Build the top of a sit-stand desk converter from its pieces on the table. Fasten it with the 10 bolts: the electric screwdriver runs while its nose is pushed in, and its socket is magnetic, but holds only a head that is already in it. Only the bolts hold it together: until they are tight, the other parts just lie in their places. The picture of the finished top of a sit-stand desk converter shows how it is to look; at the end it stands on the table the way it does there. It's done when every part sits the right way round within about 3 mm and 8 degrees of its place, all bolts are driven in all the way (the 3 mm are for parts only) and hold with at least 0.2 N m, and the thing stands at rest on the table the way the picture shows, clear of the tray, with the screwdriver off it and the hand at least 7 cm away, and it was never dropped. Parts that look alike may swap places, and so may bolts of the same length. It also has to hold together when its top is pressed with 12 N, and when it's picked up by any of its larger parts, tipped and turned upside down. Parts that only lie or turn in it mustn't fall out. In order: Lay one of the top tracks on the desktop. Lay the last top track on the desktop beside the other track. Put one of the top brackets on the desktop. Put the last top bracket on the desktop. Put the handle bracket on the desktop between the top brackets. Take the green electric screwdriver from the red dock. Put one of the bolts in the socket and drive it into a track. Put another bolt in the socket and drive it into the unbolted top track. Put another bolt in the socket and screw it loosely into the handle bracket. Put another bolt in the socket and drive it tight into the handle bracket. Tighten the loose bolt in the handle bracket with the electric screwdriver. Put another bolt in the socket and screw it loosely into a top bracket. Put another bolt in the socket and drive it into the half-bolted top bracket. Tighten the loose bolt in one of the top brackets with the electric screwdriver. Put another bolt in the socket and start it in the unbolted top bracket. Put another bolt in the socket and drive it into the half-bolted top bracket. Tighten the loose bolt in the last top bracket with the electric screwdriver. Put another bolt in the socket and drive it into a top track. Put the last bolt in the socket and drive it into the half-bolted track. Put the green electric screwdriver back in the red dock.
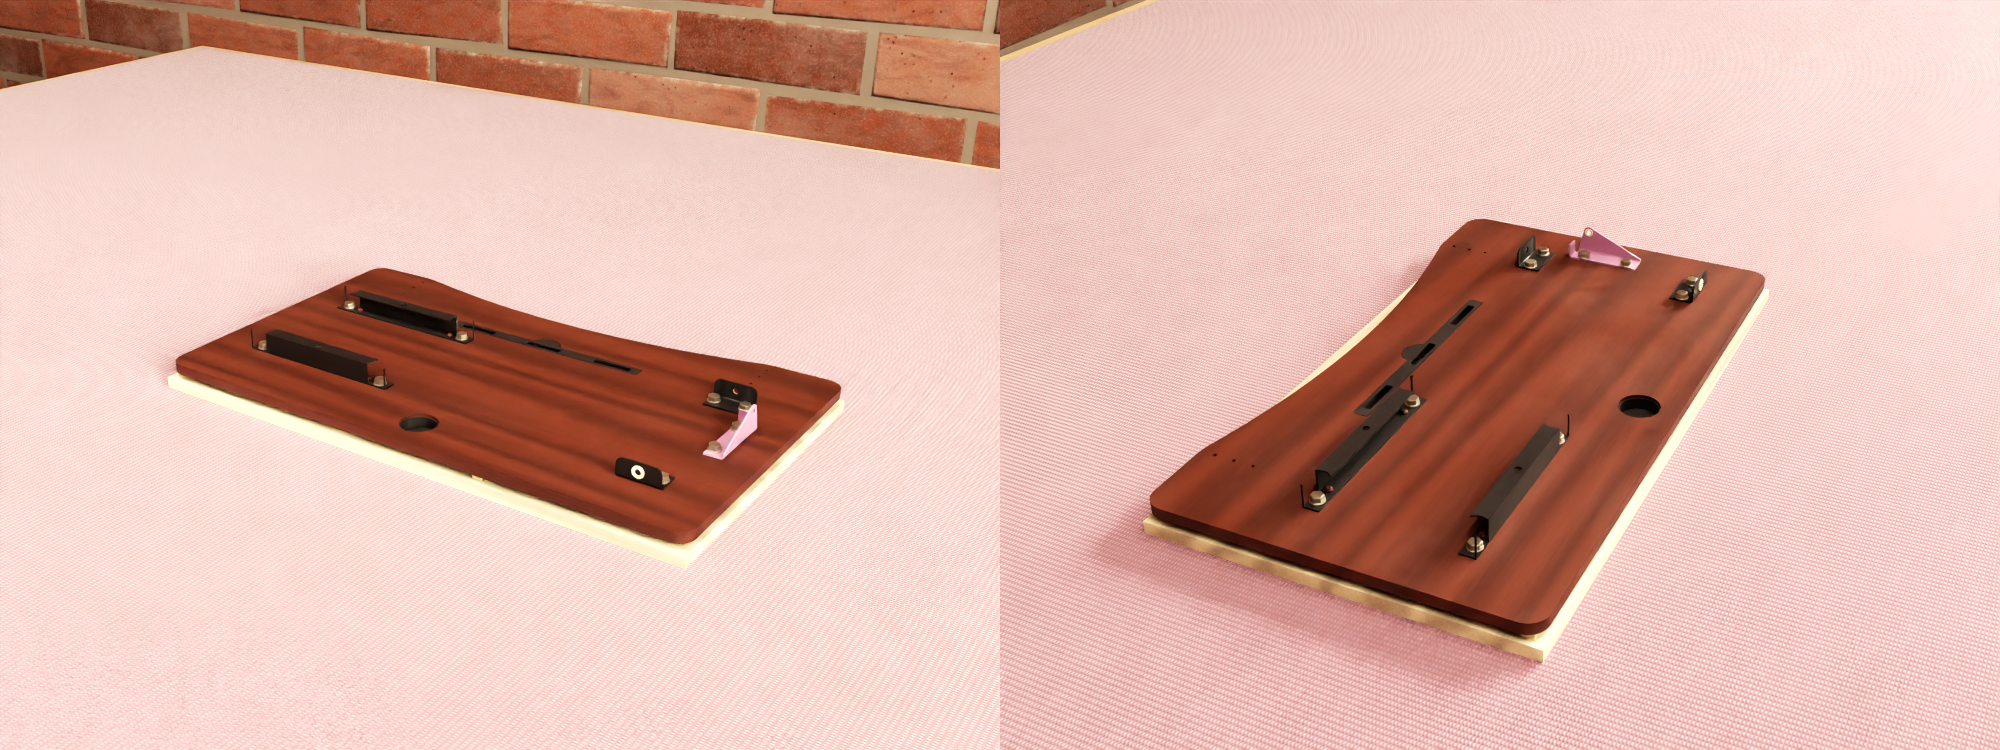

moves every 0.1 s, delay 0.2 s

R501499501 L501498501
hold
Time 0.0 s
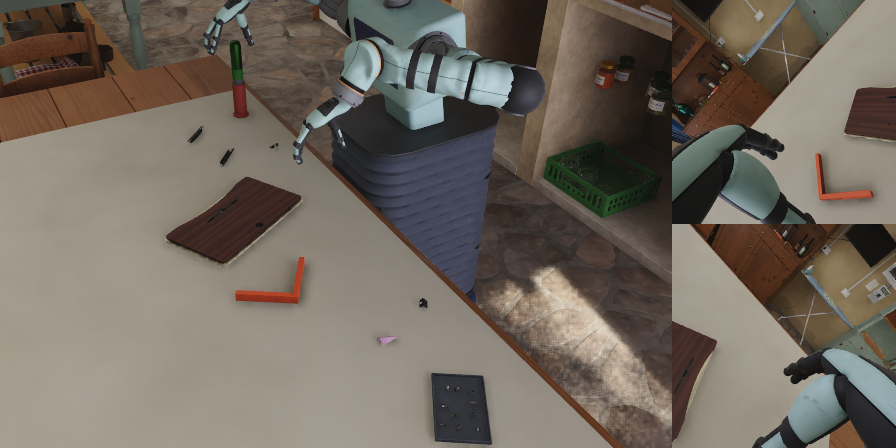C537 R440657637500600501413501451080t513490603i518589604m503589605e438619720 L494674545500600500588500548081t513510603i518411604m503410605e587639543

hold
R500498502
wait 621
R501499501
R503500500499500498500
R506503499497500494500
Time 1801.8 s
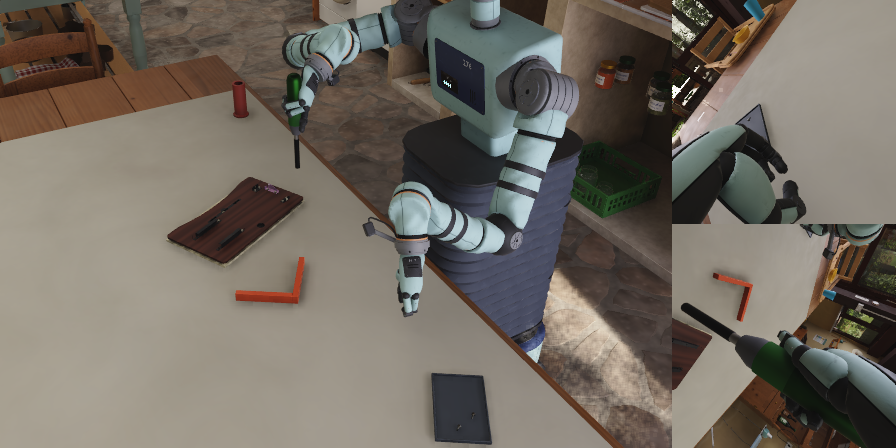C537 R469672584412546495515517403000t557579566i517528569m504521557e479673670 L536731491495599511482488598004t515473590i515448592m505464562e590722542

R503493498 L534498467497482497500e508493484
R502495499 L535498467497482498500
R502496499 L536498468497482498500
L536497468497482498500e509488483
L533497470497483498500
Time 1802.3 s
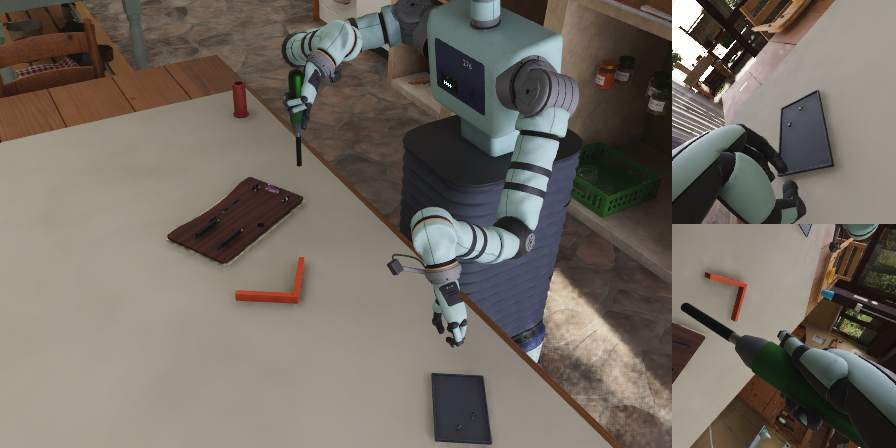C537 R471669581412546495515517403000t557579566i517528569m504521557e479671667 L554731471497600505450494586004t515473590i515448592m505464562e594719534

L530497473497485498500
L524498479498488499500
L516498486498491499500
L509498493498495499500
L505498498
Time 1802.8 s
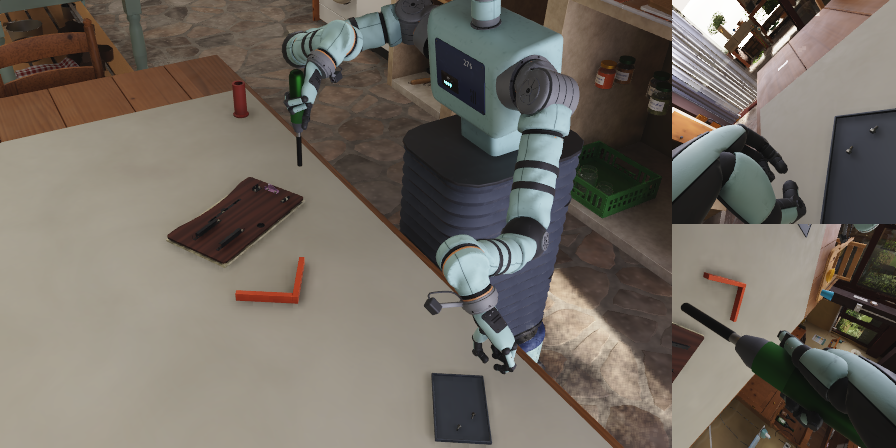C537 R471669581412546495515517403000t557579566i517528569m504521557e479671667 L571731455499600501426498567004t515473590i515448592m505464562e598713526

R501497502 L502497501
hold
hold
hold
B508502500
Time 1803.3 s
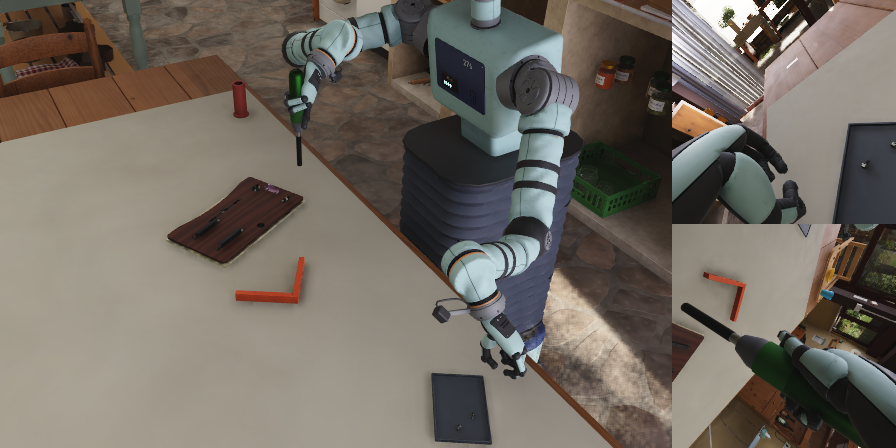C537 R471669581412546495515517403000t557579566i517528569m504521557e479671667 L574731452500600500423500564004t515473590i515448592m505464562e599712525

B521507501
B534511502
B543513502
B544514502
B537512502
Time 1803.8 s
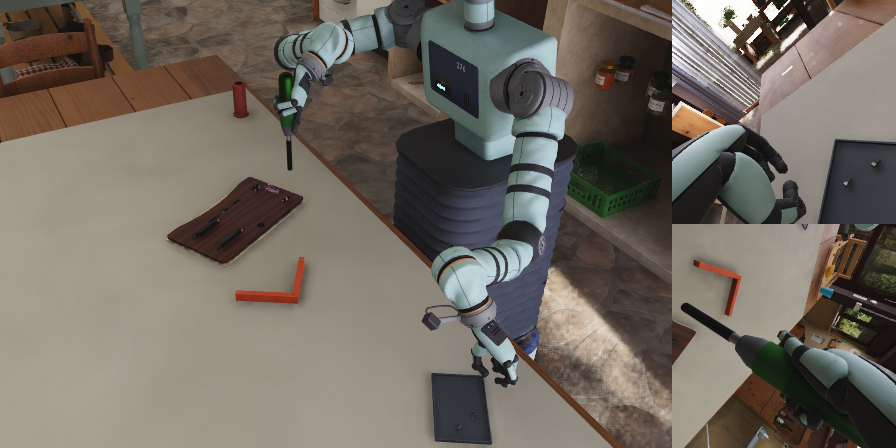C537 R464668573411546494515517403000t557579566i517528569m504521557e473671660 L567730445500600499423500564004t515473590i515448592m505464562e593711518

B525508501
B511503501
hold
hold
hold
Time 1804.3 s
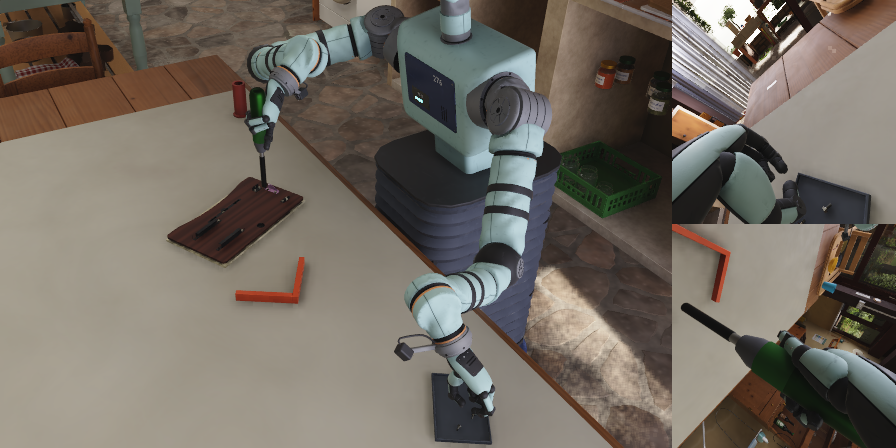C537 R453669560412546494516517403000t557579566i517528569m504521557e461671647 L557731433500600500423500563004t515473590i515448592m505464562e582712506

hold
hold
hold
hold
hold
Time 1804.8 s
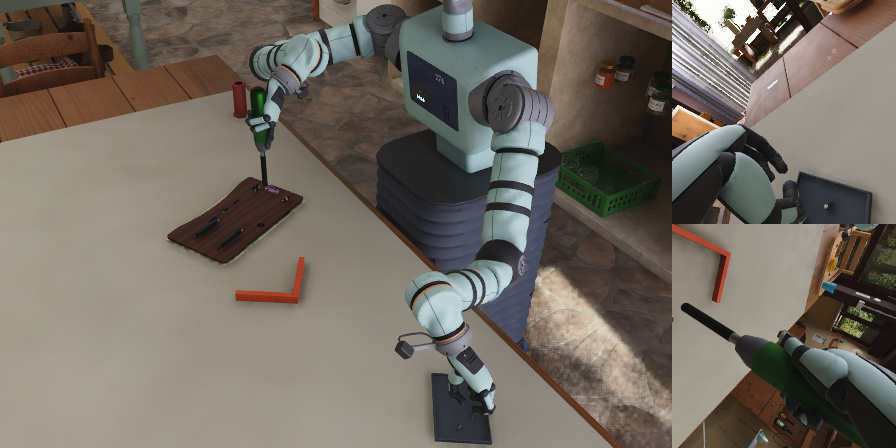C537 R453669560412547494516517403000t557579566i517528569m504521557e461671647 L557731433500600500423500563004t515473590i515448592m505464562e582712506

hold
hold
hold
L500502503
L499506504
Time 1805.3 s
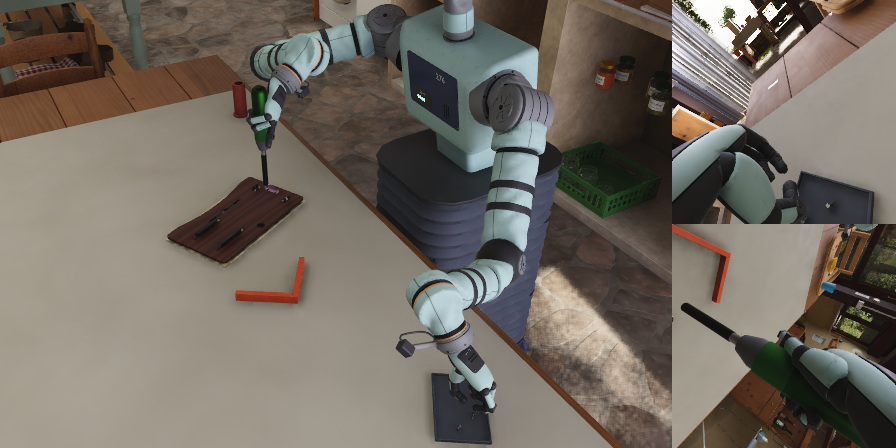C537 R453669561412546494516517403000t557579566i517528569m504521557e461671647 L558731433500600500423500563004t515473590i515448592m505464562e582712506

L499510505
L499513506
L498512506
L499510505
L500505503
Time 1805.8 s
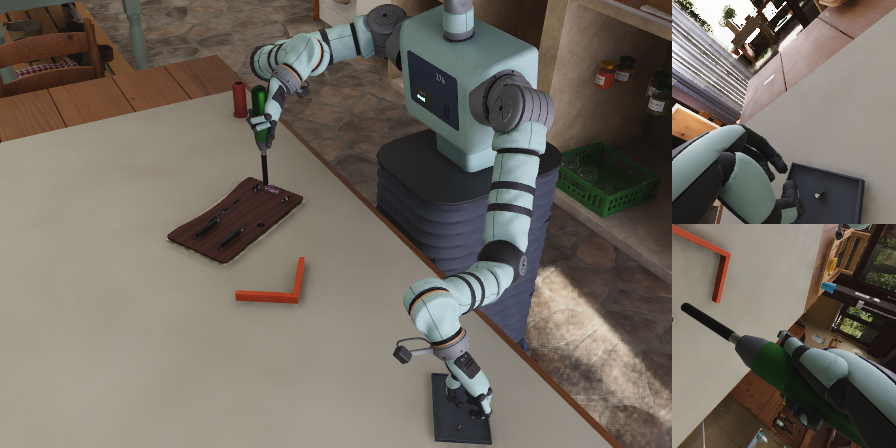C537 R453669561412546494516517403000t557579566i517528569m504521557e461671647 L557737435500600500423500563004t515473590i515448592m505464562e583714508

hold
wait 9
L500499502
L499501501
L499504500500499500500
L499508500500498500500
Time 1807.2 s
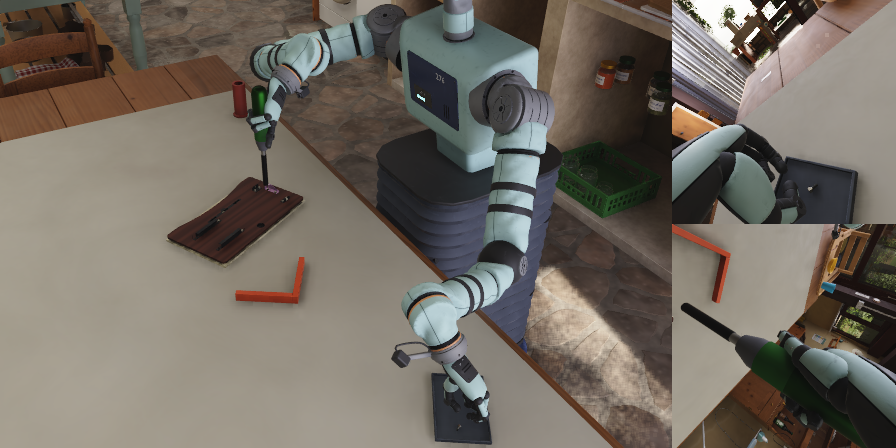C537 R453669561412546494516517403000t557579566i517528569m504521557e461671647 L556739436500600500423500563004t515473590i515448592m505464562e584715509

L498510501500498500500
L498510501500498501500
L499509501500498501500
L500507500
L500504501
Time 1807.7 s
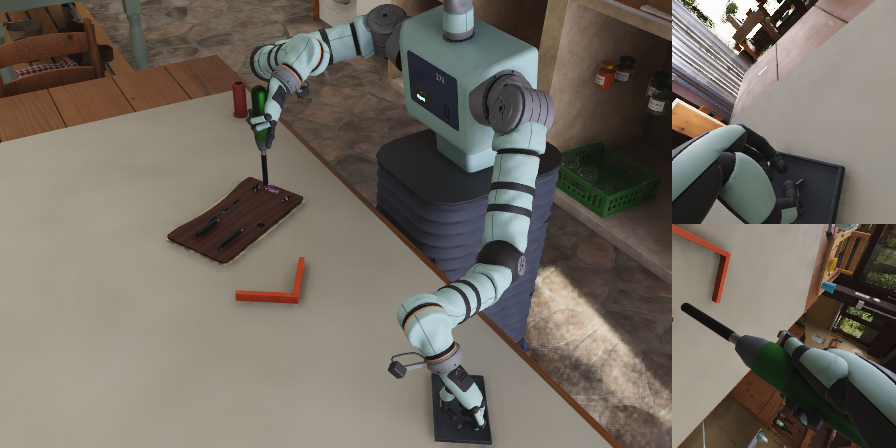C537 R453669561412546494516517403000t557579566i517528569m504521557e461671647 L555745435500600500421500561004t515473590i515448592m505464562e583714509

L500501501500500500500
hold
L501498502
L501498502
hold
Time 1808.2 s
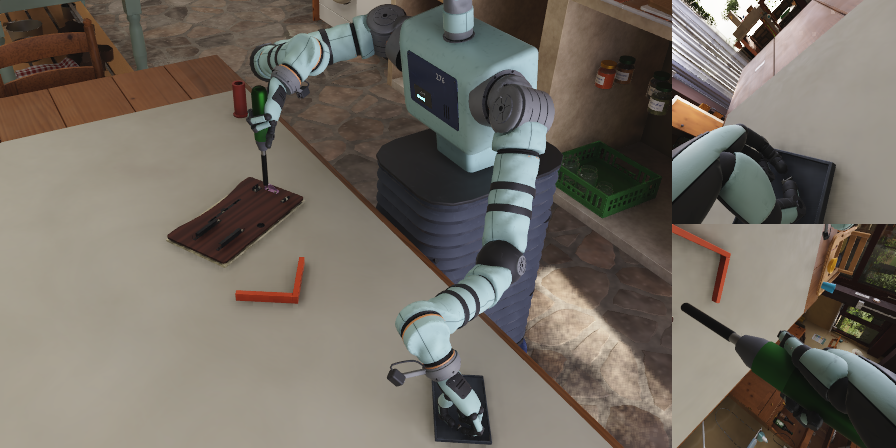C537 R453669561412546494516517403000t557579566i517528569m504521557e461671647 L555748435500600500420500560004t515473590i515448592m505464562e583714508

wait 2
L500500501
L500501501
hold
L500501502
hold
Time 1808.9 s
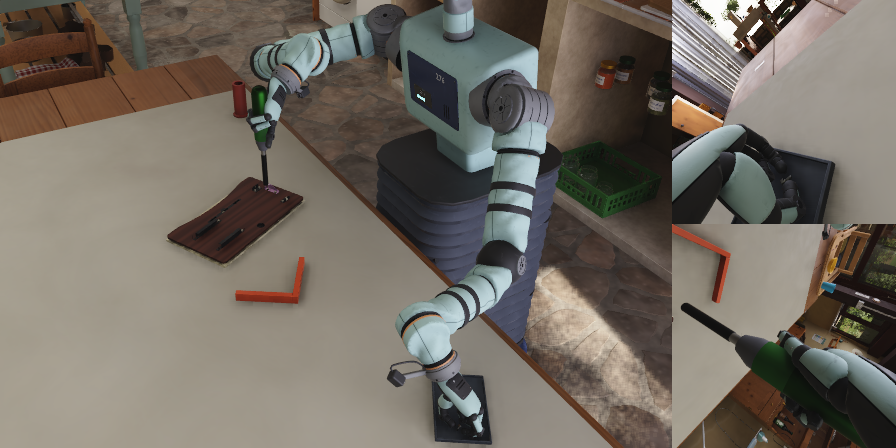C537 R453668561412546494516517403000t557579566i517528569m504521557e461671647 L555748435500600500420500560004t515473590i515448591m505464562e583714508

L500501501500500500500
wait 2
Lt500500501i500499502
hold
Lt500499501i500500502
Lt500496500i500504501
L500500502
Lt500496500i500505500
Lt500497500i501504500
Lt500497500i501504500
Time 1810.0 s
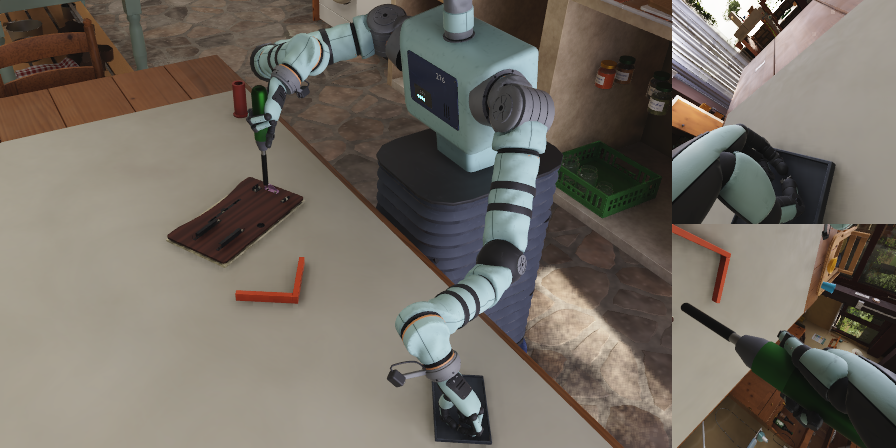C537 R453669561412546494516517403000t557579566i517528569m504521557e461671647 L555748435500600500420500560000t515470591i515452591m505464562e583714508

Lt500497500i501504500
Lt500497500i500501501
Lt500500499i500501500
Lt500500499m500500498e478506513
L501499501
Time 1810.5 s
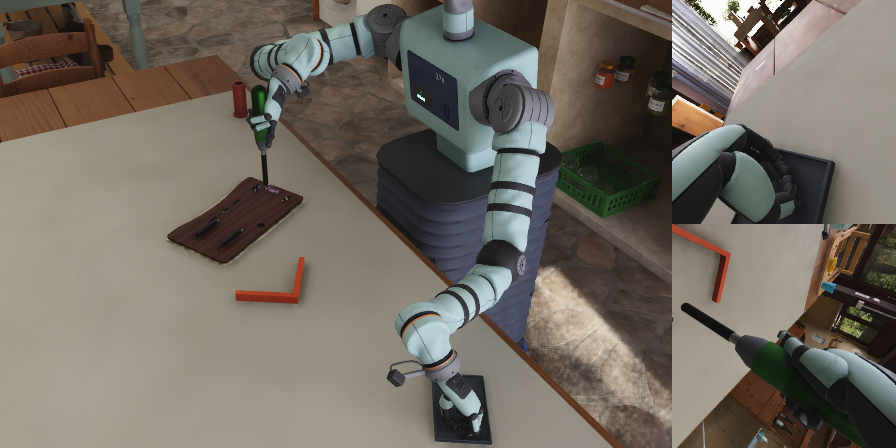C537 R453668561412546494516517403000t557579566i517528569m504521557e461671647 L555748435500600500420500560000t515467591i516456592m505464562e583714509

L500497502t500499500
L501495502m500500499
L501495502
hold
Li500501499
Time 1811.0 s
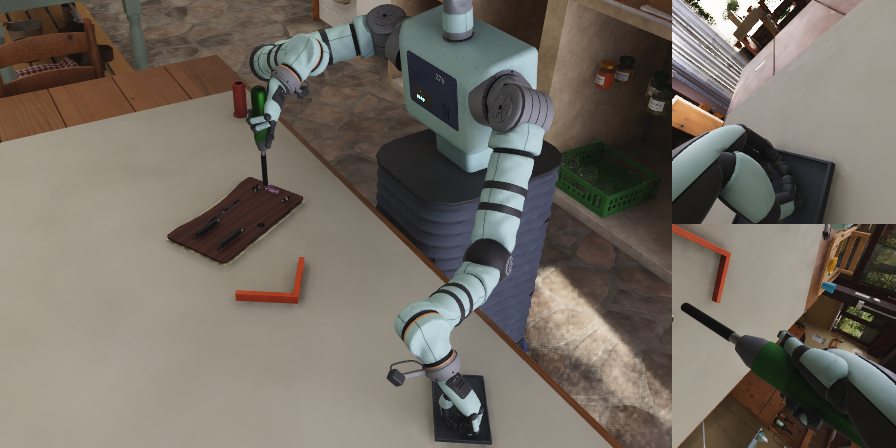C537 R453669561412546494516517403000t557579566i517528569m504521557e461671647 L555748435500600500420500560000t515467590i516456592m505464560e578716512

hold
hold
hold
L501498501
hold
